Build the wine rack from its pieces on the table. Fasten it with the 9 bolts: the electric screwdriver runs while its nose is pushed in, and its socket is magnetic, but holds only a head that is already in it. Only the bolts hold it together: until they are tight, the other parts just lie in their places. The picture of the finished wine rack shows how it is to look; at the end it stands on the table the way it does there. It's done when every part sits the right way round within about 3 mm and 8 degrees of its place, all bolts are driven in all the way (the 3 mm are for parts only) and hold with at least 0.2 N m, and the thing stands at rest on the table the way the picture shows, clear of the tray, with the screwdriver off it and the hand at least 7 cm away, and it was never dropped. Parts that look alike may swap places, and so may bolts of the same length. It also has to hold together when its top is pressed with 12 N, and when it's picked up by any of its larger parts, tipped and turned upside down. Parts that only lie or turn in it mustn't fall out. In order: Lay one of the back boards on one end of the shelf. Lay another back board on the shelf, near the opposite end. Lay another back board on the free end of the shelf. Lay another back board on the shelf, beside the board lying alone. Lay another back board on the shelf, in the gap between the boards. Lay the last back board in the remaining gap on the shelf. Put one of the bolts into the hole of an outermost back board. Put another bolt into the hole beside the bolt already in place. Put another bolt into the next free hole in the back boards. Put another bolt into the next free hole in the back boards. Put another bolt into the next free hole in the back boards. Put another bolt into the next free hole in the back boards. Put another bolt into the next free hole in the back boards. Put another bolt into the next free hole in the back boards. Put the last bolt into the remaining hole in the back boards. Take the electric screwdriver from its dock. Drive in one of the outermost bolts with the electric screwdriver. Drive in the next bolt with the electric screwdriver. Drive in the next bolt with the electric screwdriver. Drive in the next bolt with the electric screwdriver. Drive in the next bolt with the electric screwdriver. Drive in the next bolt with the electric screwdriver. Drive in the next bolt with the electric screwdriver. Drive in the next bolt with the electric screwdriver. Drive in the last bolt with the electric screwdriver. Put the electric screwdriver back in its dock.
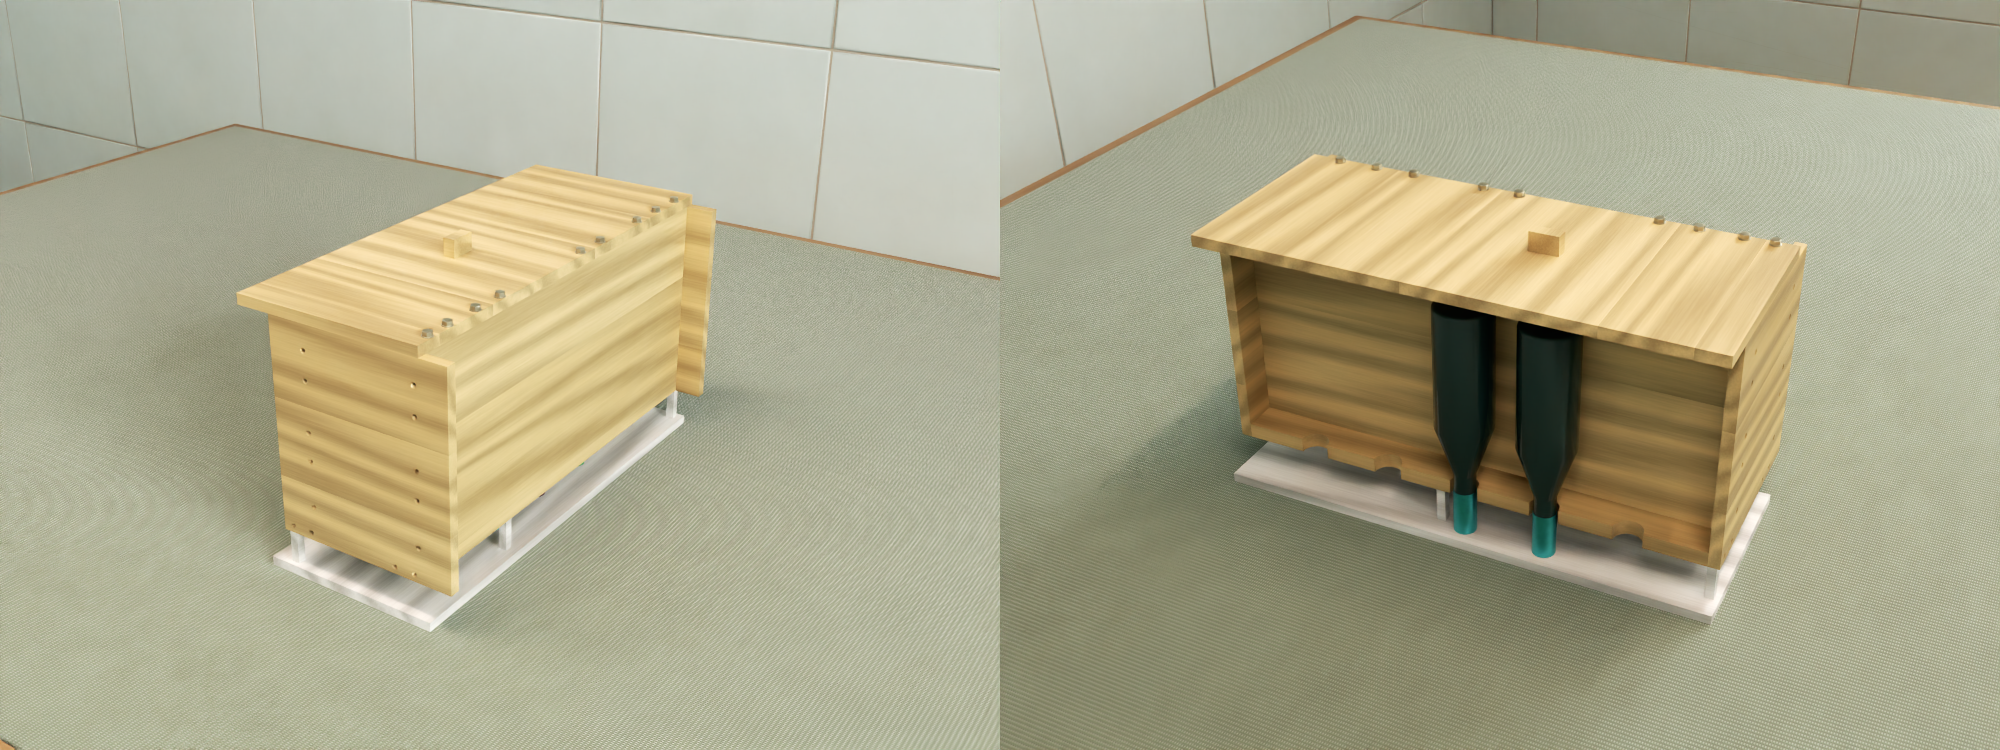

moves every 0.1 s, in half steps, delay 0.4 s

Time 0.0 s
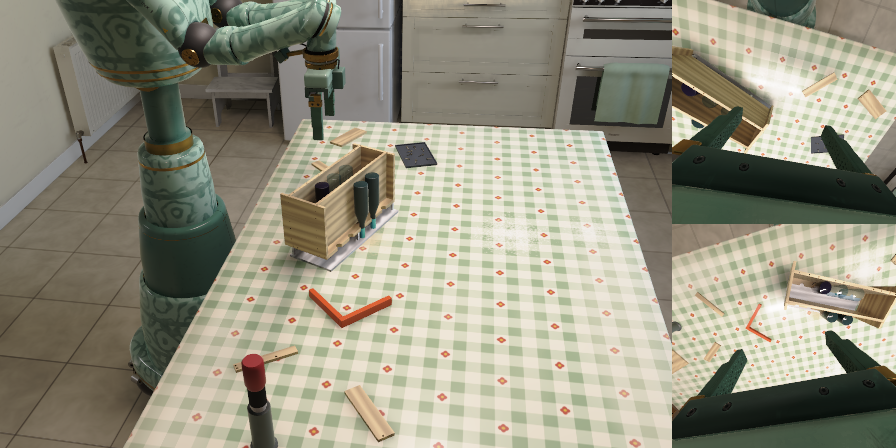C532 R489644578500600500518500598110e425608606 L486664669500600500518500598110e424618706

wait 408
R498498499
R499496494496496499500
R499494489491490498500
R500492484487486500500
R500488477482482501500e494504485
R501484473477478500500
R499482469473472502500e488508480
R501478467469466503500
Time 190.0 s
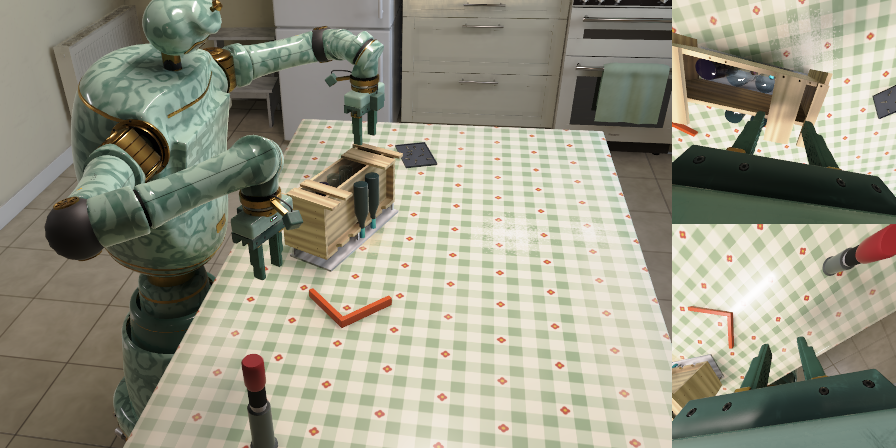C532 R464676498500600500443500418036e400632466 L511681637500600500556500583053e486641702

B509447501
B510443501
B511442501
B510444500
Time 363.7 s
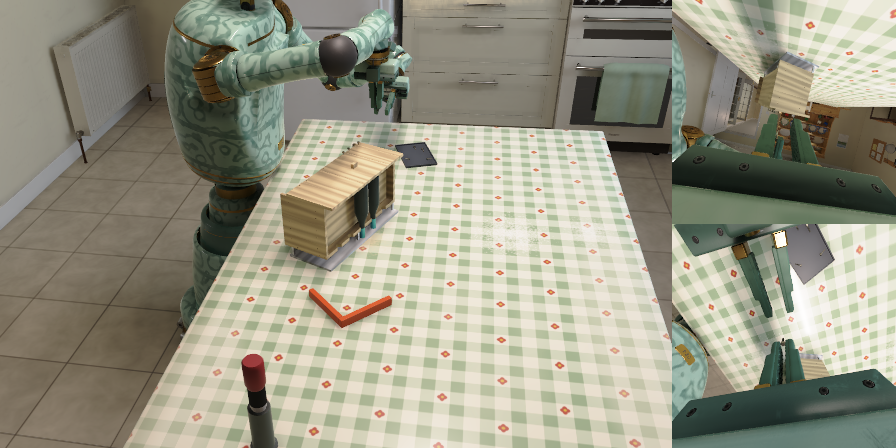C532 R519682689500600500596500472006e494622621 L525692704475537410597506476020e490699799

R452500406 L528530522540456565500
R452500406 L528530520540450562500
R455502405 L529530518539446560500
R455500405 L528530520538444558500e523470503
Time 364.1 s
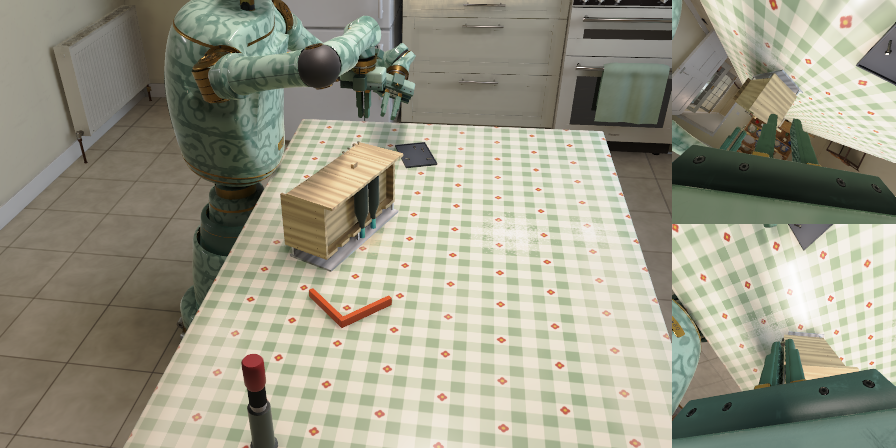C532 R509682669500600500596500472006e483622602 L531699709479551416588547507020e494691805

R454500407 L528530522538442556500
R452500406 L529530521537438553500
R452500406 L529528521535432549500
R456502414 L527528521534430547500
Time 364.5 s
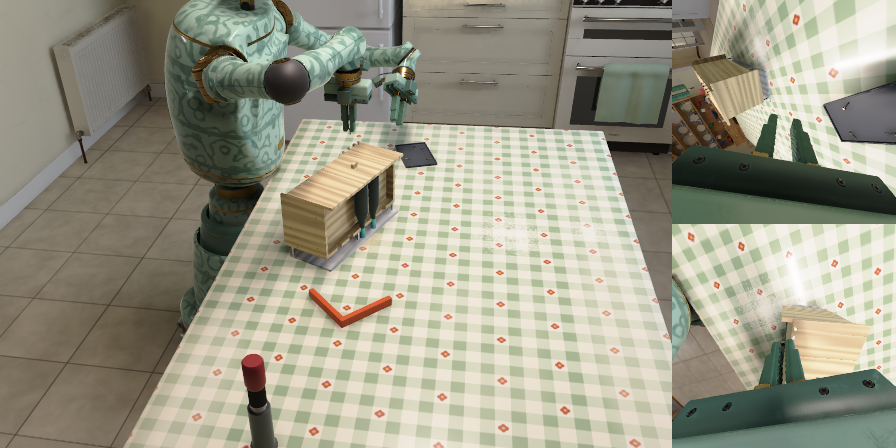C532 R499682649500600501596500472006e465624585 L537706713483566426547571552020e500683807

R463504427 L528528522532430546500
R473508448 L531528522532428541500
R483512466 L531528522530424537500
R492512484 L529526521529422534500
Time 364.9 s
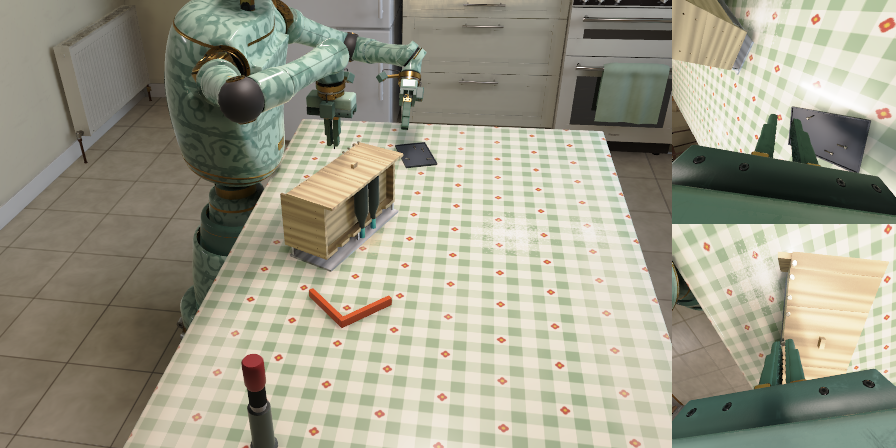C532 R489682630500600501596500472006e443629574 L544712718489579439487559580020e504677807

R495510496 L528526520529422531500
R497506500 L528526520526420526500
L527526521524422522500e511494483
L521524519519430518500
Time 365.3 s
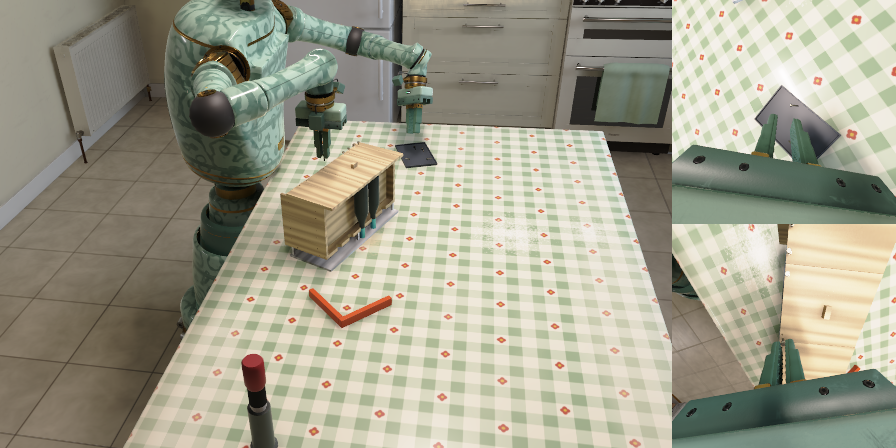C532 R485684622500600500596500472006e433633571 L551719723494589454431530566020e509672804

L514522514516442512500
R500500500 L508514509511460509500
L500508497506478505500e515470494
L497506495503486502500e528420497
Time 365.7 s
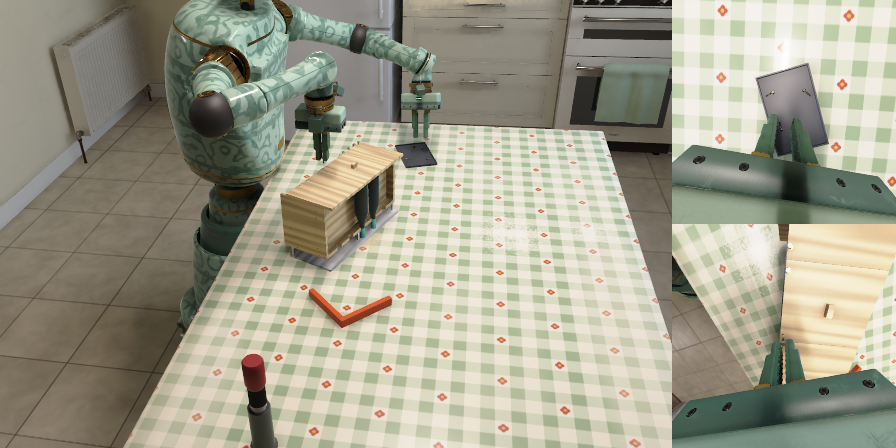C532 R485685622500600500596500472006e433633571 L556725727500595469402506521020e512670801

L498506499503486502500e533390491
L501506506504484501500e529390480
L501506508504482501500e523398467
L501506508505482504500e519410457
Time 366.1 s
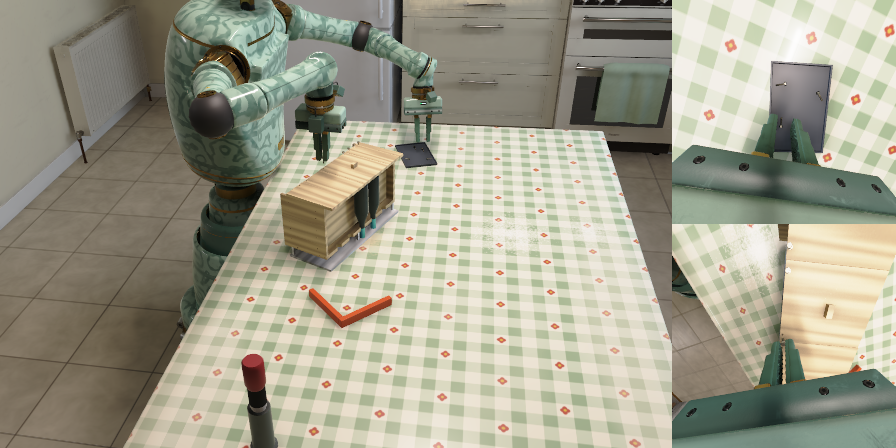C532 R485685622500600500596500472006e433633571 L557728727501597475400501500020e515661799

L502502507503488502500e512442466
hold
hold
hold
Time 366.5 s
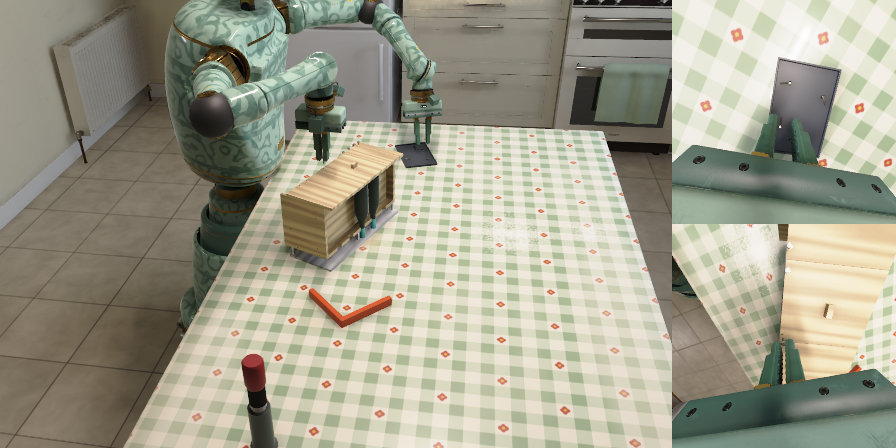C532 R485685622500600500596500472006e433633571 L557729728503598479401500487020e521640792

hold
hold
hold
hold
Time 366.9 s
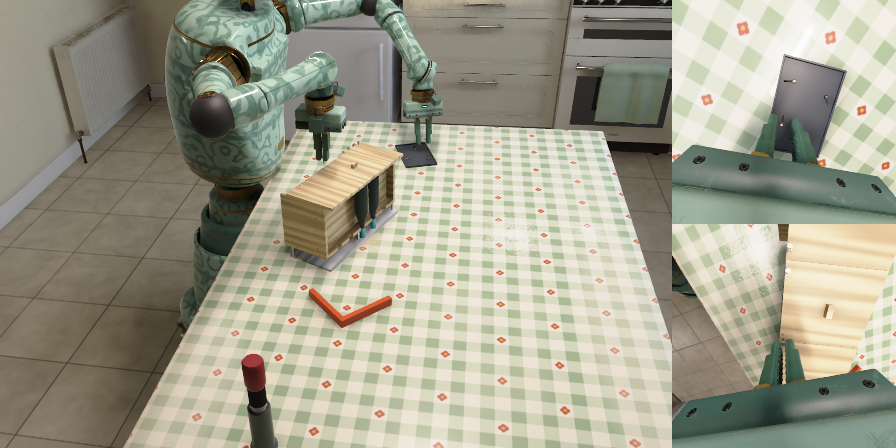C532 R485685622500600500596500472006e433633571 L557729728503598479401500485020e521637790

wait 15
R499502502 L498504499500498500489
R499508502 L501518496
R500512503 L501526493
R500512503 L501522493
R499510502 L500514497
R497506500 L498510499
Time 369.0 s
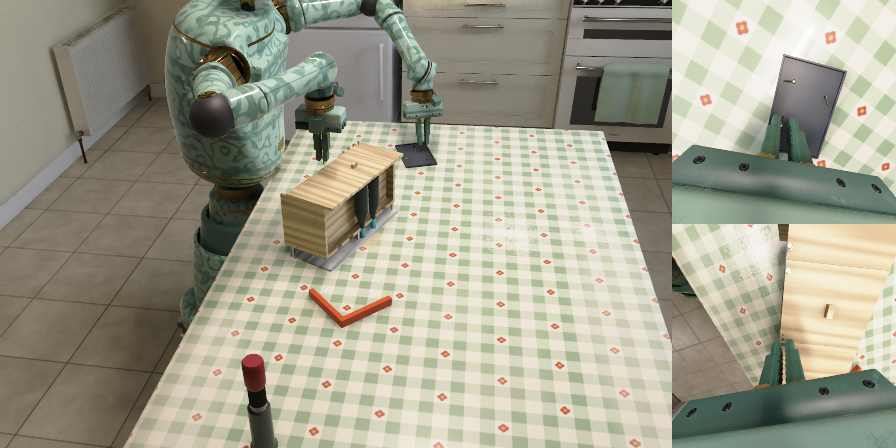C532 R485686622500600500596500472006e433633571 L557731728503598479401500484008e521638789

R496504499 L499508502
R498504499 L500504500
hold
hold
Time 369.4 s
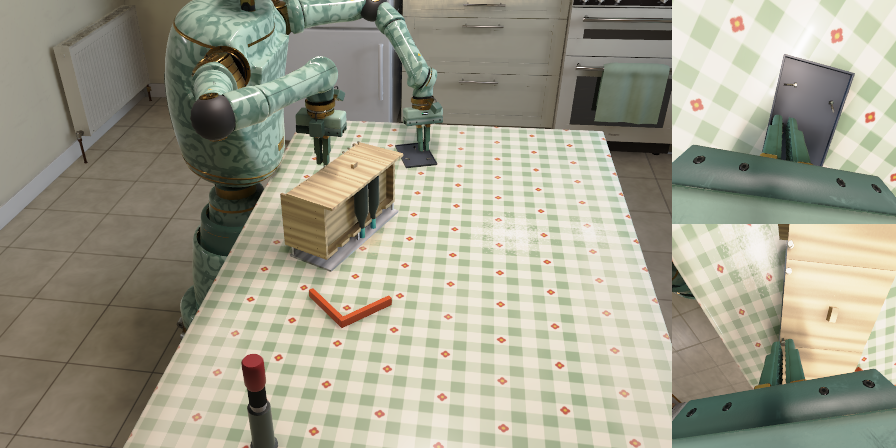C532 R485689622500600500596500472006e434634571 L558735727503598479401500484008e522641788

L500500500501500498493
R499500502
L500500500500500500500
hold
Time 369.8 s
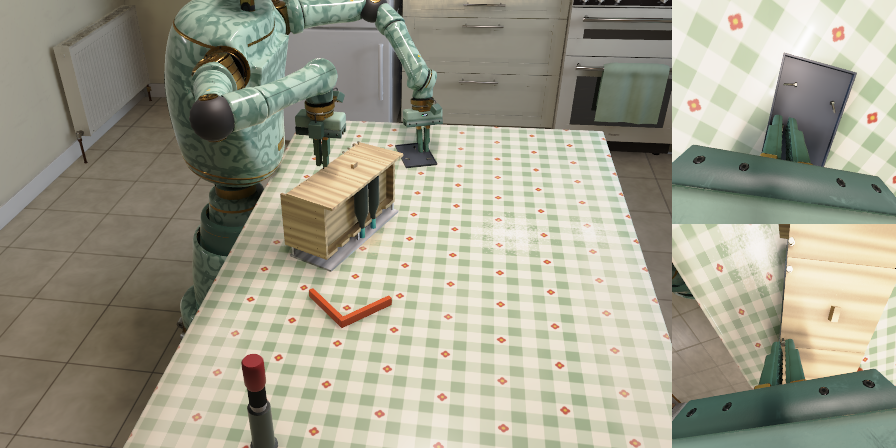C532 R485689622500600500596500472006e433634571 L558735727503598479401500484008e522641788

hold
hold
hold
hold
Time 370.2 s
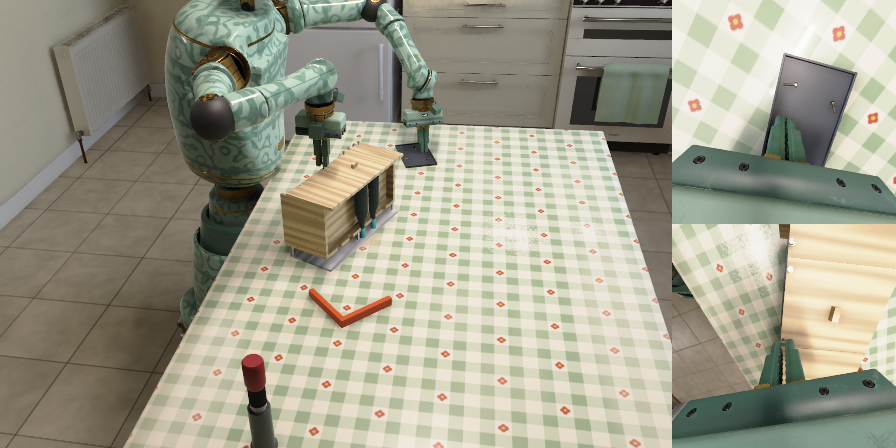C532 R485689622500600500596500472006e433634571 L558735727503598480401500484002e522641787

L499496502
R500500500 L500480500498504499500
R500502500 L498464499497510498500
R499504502 L497462498493528497500
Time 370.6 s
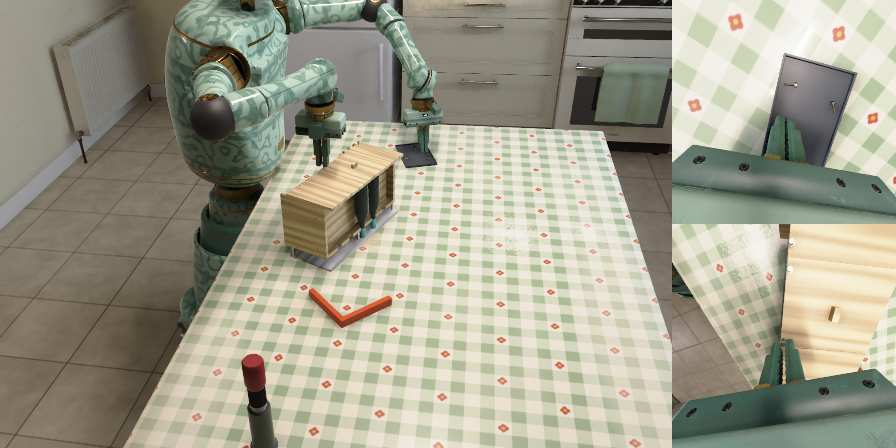C532 R485689622500600500596500472006e433634571 L558735727503598480401500484002e522641787

L497466498488550493500
R499502502 L491468493482568488500
R499502502500500500504 L483466486478578483500
L475466483477582477500
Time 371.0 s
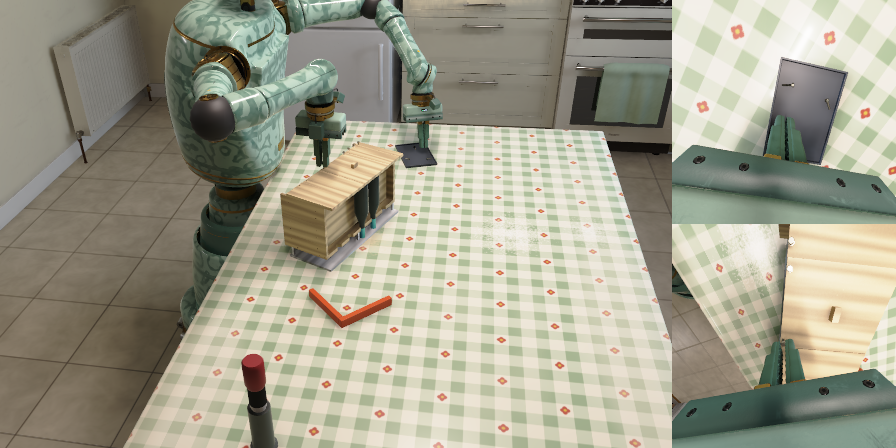C532 R485690622500600500596500472006e434634571 L558730727503597477400502494002e521639791

L468468479474582474500
L468468479472582470500e480524535
L471470479471580466500
R500498500 L469470478469578462500
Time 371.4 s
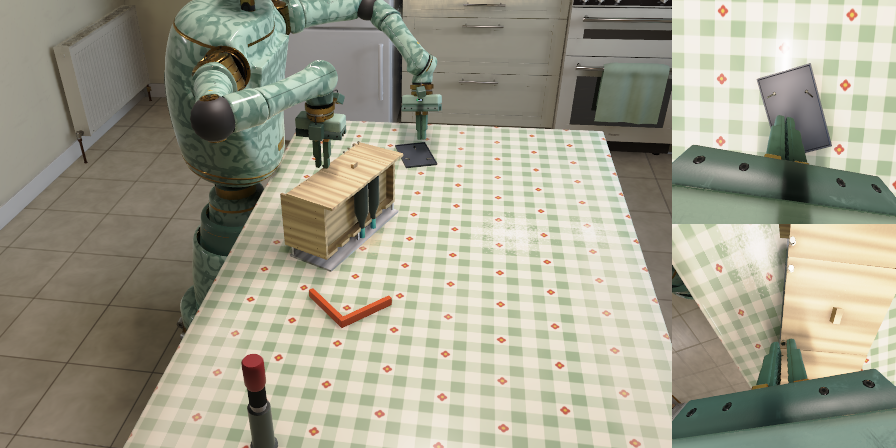C532 R485690622499600500596500472010e434635571 L554722724498593462413517547002e518643800

R500498500 L468470479468576459500
R500492500 L468468479468574457500
R497488500 L468468479467570455500
R497486500 L468468479465568451500
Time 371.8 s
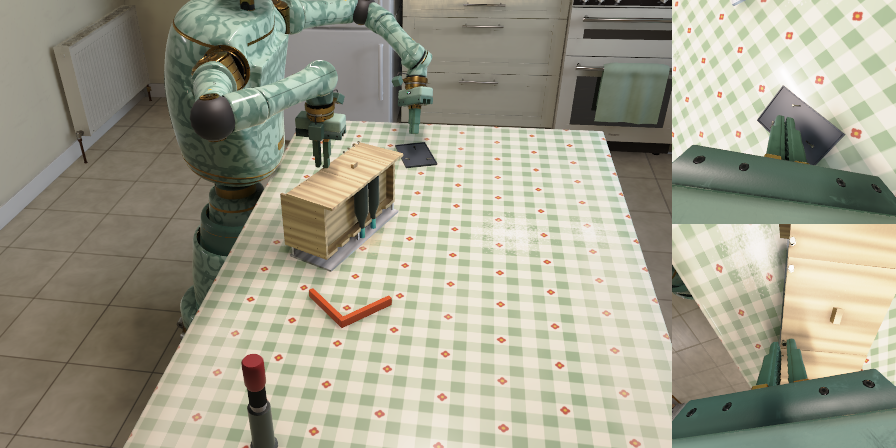C532 R485690622499600500596500472010e434634571 L548716719492584446461547579002e513649807

R500484503500500500506 L467468481463566447500
R509480517 L467468481462562444500
R517480537 L468466482462558442500e480528515
R529486559 L469466481460556438500
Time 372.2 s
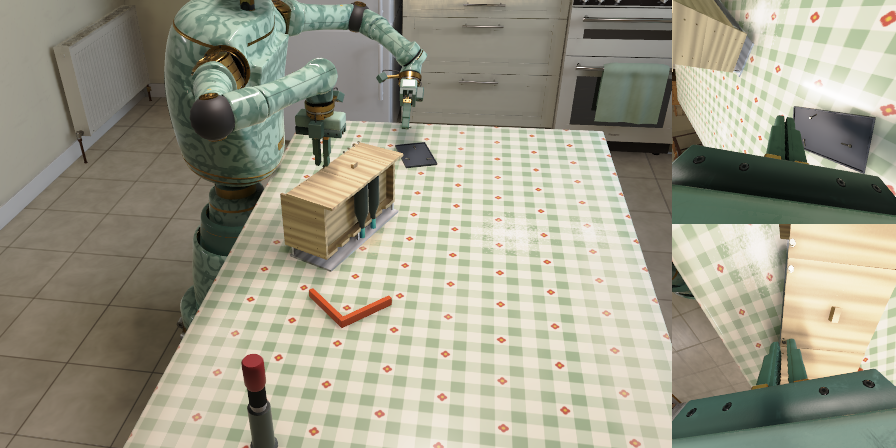C532 R485688622500600500596500472010e433634571 L541709715486572432523569568002e509657812

R538490577e592468532 L469468481460554438500
R543492588 L469468481459548436500e479536507
R543492591e598476550 L471466482459542436500
R540492591 L473468483462534442500e478530498
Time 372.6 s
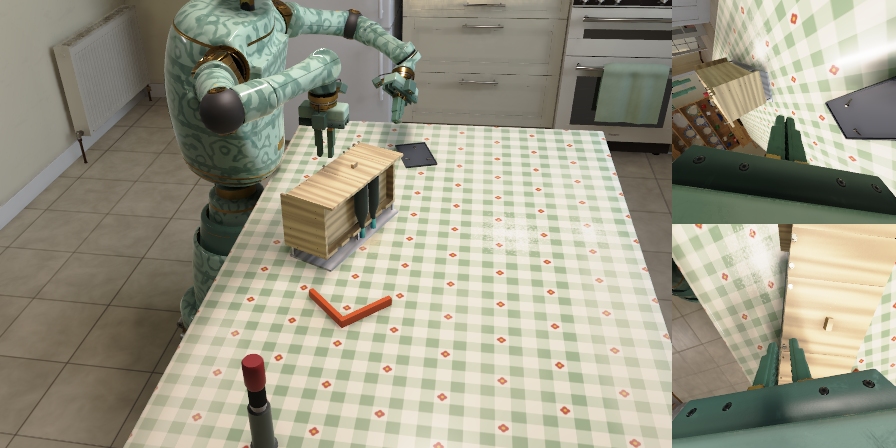C532 R488685630499600500596501472016e443630574 L534701711481557420575561526002e505663815

R541494589e588494563 L474478482467530451500
R544490592 L477474474476522463500e492518484
R544498592e578500572 L476484466485514478500
R544490592 L483480461493506487500e509500476
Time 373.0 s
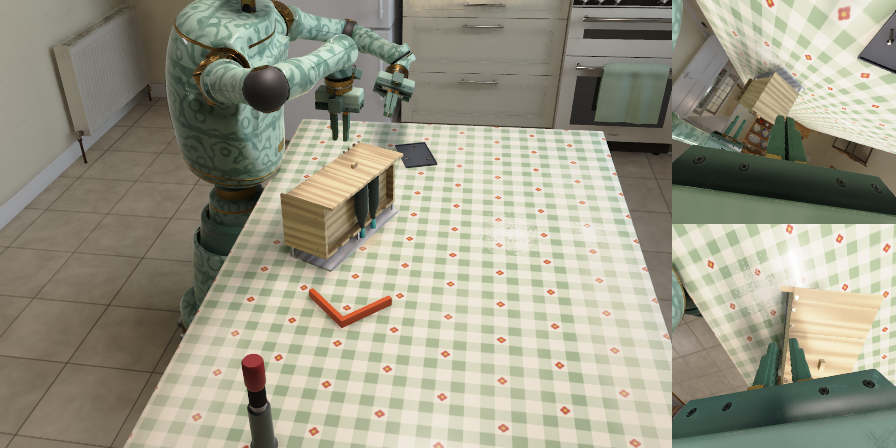C532 R498683648499600499596501472016e465623585 L527695707477542412596522485002e501672816

R541496589 L486492463
R543490591 L495490478
R541496589
R541496584
